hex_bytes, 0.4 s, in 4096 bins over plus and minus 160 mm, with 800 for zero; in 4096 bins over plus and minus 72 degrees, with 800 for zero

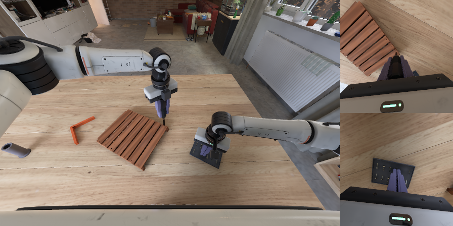R 169 563 212, 0 100 0, -90 0 43, 2. L -33 427 359, 0 100 -1, 82 0 57, 29. Base. Head 0 50. Camera 578, 0 77 64, 100 0 0

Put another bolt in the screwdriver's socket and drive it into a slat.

7FE8057A7800800800FFC8017FF80D800800800FFF800800800800800
